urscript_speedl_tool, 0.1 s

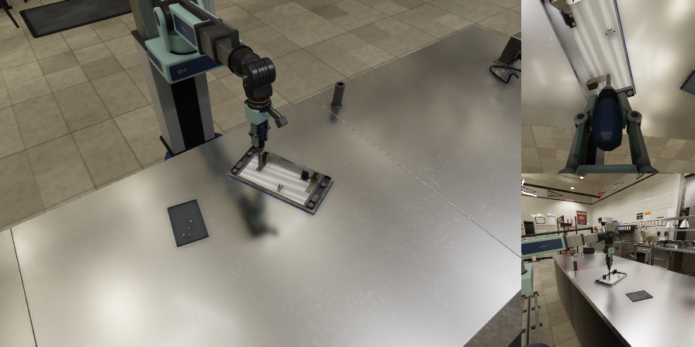R -8 724 796, 0 100 -1, -72 0 -70, 30. Base. Camera 1647, -1 74 67, 100 1 0

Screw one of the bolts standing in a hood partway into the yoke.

speedl(in_tool([0.000, -0.001, -0.027, 0.00, 0.00, 0.00]), a=5)
rq_move(253)
set_base([0.000, 0.000, 0.00])
